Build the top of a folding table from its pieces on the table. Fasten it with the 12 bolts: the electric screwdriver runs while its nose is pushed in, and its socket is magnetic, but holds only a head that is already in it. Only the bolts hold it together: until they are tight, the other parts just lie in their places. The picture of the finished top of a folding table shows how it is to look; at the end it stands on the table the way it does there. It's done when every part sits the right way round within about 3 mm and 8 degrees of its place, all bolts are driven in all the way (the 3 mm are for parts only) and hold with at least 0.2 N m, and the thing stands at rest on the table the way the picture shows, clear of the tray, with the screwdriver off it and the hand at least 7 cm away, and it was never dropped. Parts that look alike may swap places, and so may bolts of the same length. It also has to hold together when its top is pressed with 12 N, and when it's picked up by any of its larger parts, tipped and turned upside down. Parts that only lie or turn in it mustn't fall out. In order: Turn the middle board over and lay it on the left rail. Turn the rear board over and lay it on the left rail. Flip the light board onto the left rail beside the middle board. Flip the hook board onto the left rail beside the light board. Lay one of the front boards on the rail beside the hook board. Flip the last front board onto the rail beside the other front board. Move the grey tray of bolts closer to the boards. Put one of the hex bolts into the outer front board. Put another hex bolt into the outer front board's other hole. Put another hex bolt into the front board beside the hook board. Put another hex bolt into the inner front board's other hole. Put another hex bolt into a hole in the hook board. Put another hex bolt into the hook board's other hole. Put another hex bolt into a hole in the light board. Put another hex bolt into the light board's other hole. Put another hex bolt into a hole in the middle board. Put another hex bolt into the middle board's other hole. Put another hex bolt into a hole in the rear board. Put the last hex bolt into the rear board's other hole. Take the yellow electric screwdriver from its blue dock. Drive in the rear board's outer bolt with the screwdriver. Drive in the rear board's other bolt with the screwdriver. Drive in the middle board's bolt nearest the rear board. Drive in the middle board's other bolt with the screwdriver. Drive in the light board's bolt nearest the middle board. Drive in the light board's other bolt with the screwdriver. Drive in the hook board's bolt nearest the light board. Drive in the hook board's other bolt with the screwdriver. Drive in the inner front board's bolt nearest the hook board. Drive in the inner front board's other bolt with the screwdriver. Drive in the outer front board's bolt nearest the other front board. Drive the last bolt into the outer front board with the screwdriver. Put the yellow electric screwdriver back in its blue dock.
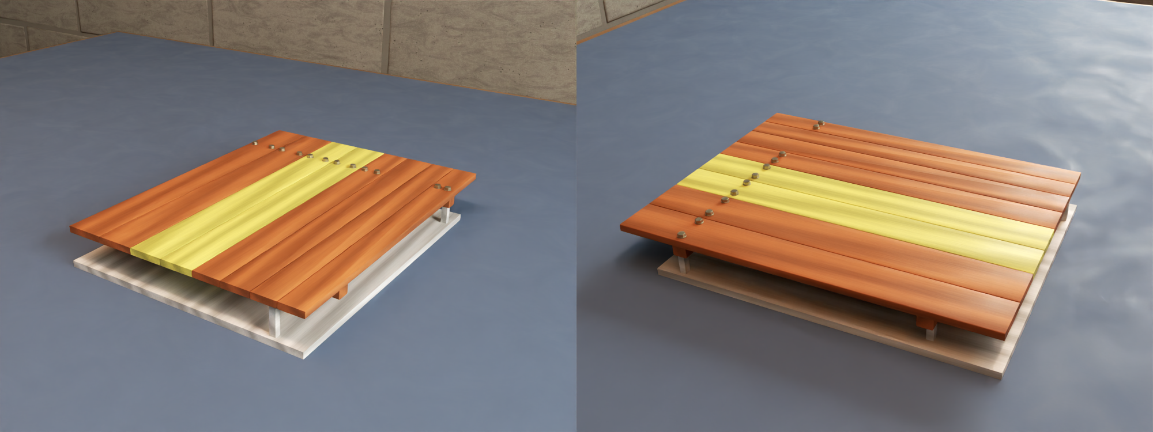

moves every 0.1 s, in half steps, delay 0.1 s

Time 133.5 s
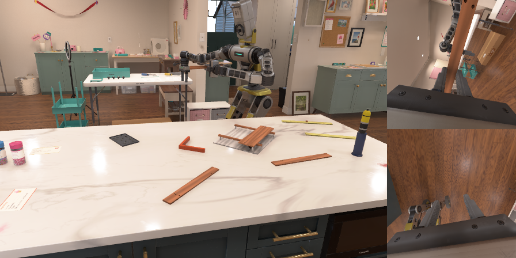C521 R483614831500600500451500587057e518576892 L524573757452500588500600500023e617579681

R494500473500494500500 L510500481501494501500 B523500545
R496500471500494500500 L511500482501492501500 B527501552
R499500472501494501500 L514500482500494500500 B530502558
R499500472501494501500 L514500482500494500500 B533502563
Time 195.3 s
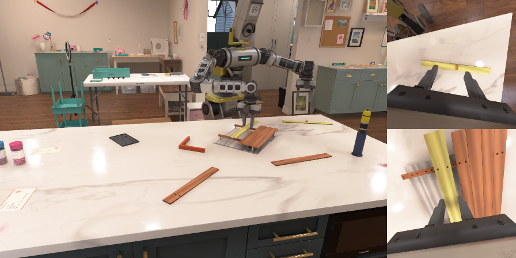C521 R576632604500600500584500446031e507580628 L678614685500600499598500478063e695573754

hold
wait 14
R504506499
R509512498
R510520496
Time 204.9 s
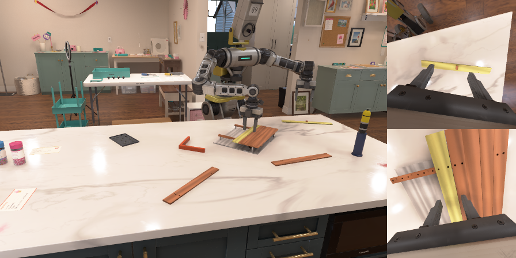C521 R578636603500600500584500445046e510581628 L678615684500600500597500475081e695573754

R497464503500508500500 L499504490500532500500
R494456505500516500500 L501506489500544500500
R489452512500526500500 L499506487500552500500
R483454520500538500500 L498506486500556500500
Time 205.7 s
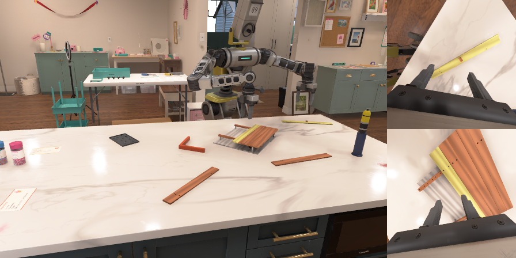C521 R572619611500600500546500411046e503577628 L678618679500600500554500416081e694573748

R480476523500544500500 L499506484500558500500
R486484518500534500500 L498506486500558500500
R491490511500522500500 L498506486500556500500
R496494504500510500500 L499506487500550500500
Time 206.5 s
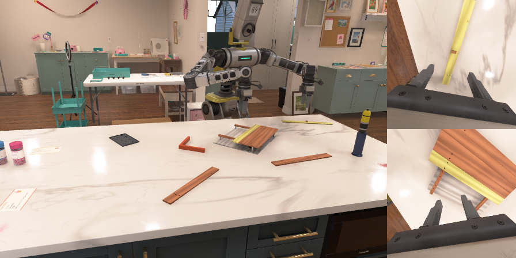C521 R569615615500600500520500402046e500575629 L677620674500600500491500400081e694573744

L500500500
hold
hold
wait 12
L500500500500500500470
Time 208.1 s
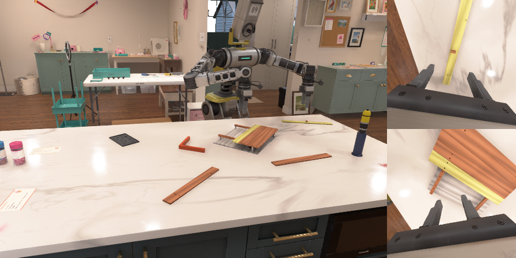C521 R569615615500600500521500402046e500575629 L677620674500600500488500401081e694573743

L499506499
L499516499
L500538497
L501558499
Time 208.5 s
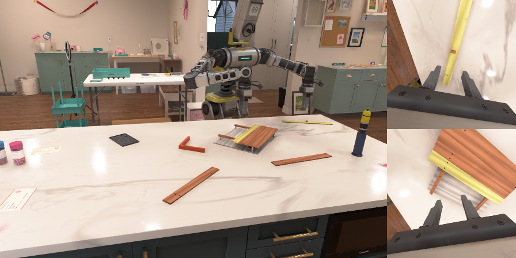C521 R569615615500600500521500402046e500575629 L677622673500600500488500401051e694574743

L501572499
L500576497
L500570497
L503558497
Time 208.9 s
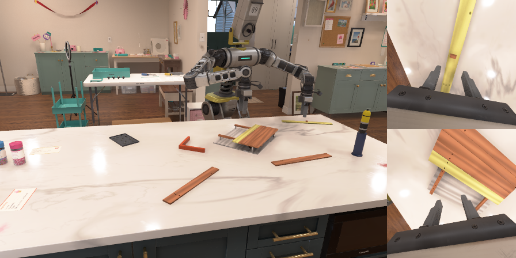C521 R569615615500600500521500402046e500575629 L677639673500600500488500401051e692580743

L504544499
L503532500
L500522500
L500514500
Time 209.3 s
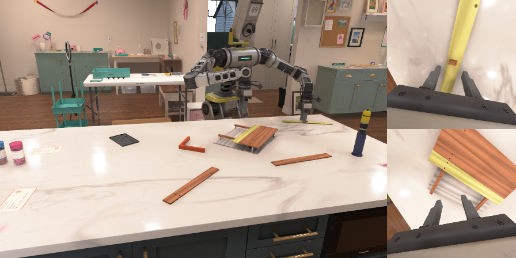C521 R569615615500600500521500402046e500575629 L678647673500600500488500401051e690583743

L500508500
hold
hold
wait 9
L500502500500500500488
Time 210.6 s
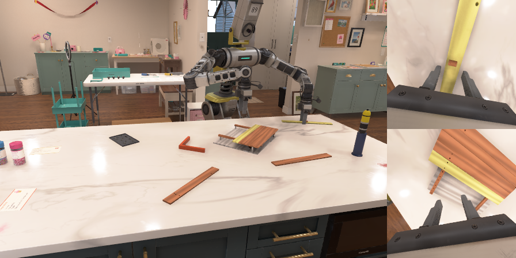C521 R569615615500600500521500402046e500575629 L678647673500600500488500401051e690583743

L500498503
L500496503500500500495
hold
hold
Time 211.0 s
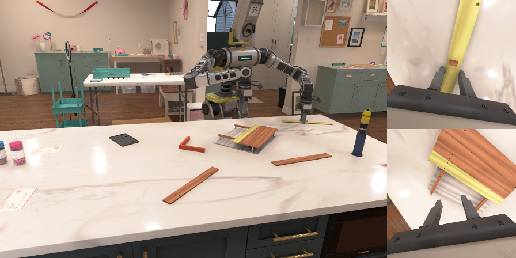C521 R569615615500600500521500402046e500575629 L678647673500600500488500401033e690583744

L500498500500500500495
hold
hold
L500500500500500500490
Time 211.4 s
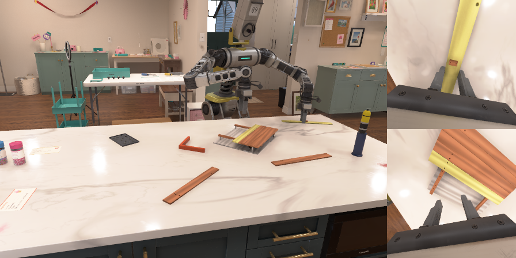C521 R569615615500600500521500402046e500575629 L678647673500600500488500401032e690583744

L500500500500500500490
L500500500500500500490
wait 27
R503498503501500499526 L500496500
R508494506505496493500 L500488500
R518488511509488486500 L500476500
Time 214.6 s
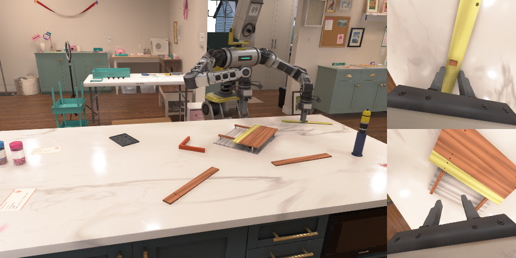C521 R569615615500600500521500402054e500575629 L678647673500600500488500401031e690583744

R527478518514480477500 L500460500
R540470526516474467500 L499444501499500501500
R548464532518468457500 L496432501
R556460536518464451500 L487426498495502507500
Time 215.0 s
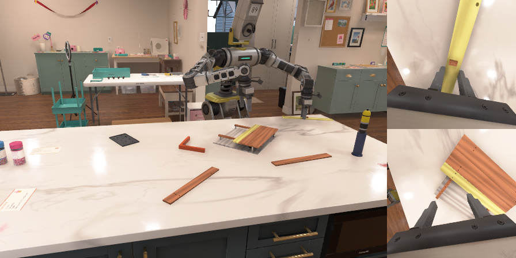C521 R576609620520597512537504407072e497575630 L678636673500600499488499401031e692578744

R559456536516464448500 L474426489489502518500
R559454536513466445500 L457430482483502529500
R556454536512468444500 L439434471474502540500
R556454536509470444500 L428434465468504548500
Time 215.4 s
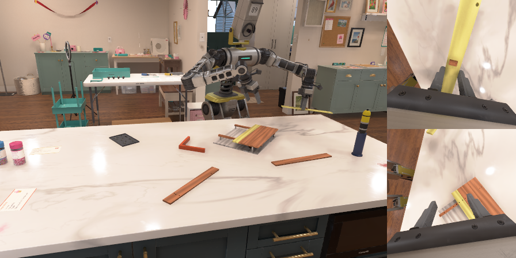C521 R587601626546584529558496419072e497578632 L672623671488599492488490401031e694576746

R556454536506474441500 L424432463466504552500
R553454535505476439500 L421432463465504553500
R550452535502480439500 L421430463462504553500
R551452532501482438500 L423430465462502553500
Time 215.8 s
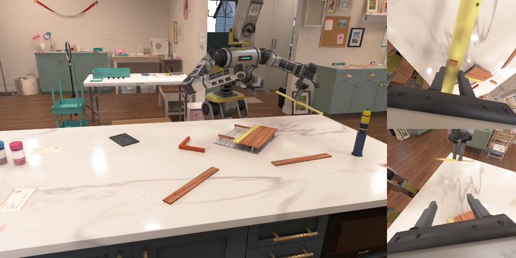C521 R599591634570556544567472431072e498585635 L656608664453583470494463407031e693577750

R549450531499486436500 L424428466462502553500
R545452527498490438500 L424424466462502553500
R540456526497494446500 L425424468462502553500
R531466523498496456500 L429428469463502549500
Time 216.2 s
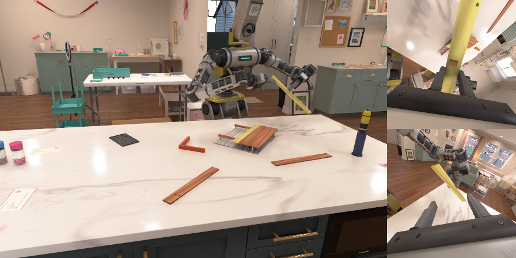C521 R610580640583521552553442438072e504597640 L639592656426547452512439421031e690585751

R520476517499498469500 L439434471466500544500
R512486508500500482500 L450446477474500537500
L467464487483500526500
R501500501500500497500 L481478493489500515500
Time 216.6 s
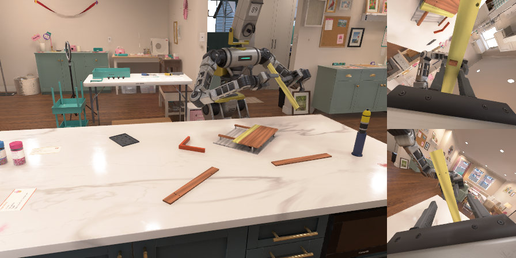C521 R615574644584501554539430440072e510604644 L626578650416508446533430437031e682597747

hold
L499498499499500501500
L500500500
hold
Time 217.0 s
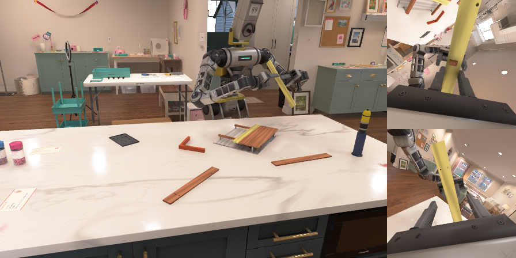C521 R615574644584499554538429440072e510605645 L623575649416500446538429441031e680600746

hold
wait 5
R500500500499500501466
R507500505
R516500512
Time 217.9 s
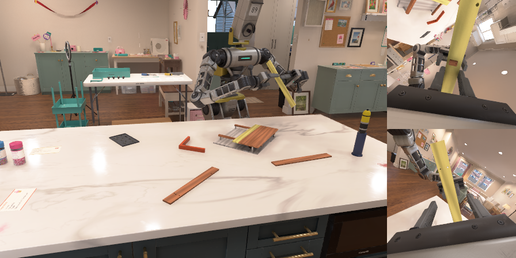C521 R615574644585500553538429440058e510605644 L623575650416500446538429441031e680600746

R527502518
R533502522
R529502520
R522500515
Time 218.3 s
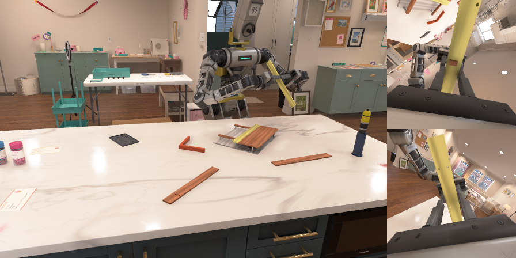C521 R621575648584500554538429440038e514605644 L623575650416500446538429441031e680600746

R515500511
R510500505
R505500503
hold
